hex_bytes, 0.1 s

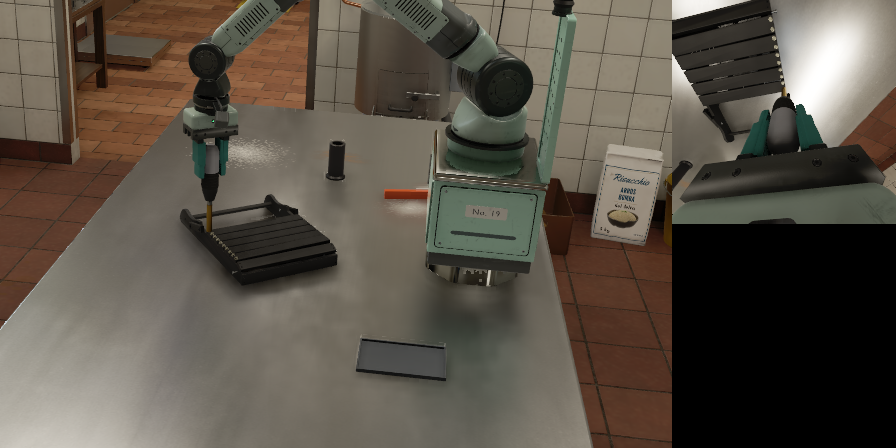R -205 699 1719, -1 100 0, -87 -1 -50, 34. Camera 874, 3 42 91, 100 -6 0

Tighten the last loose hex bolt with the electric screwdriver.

800800800800800800FFF
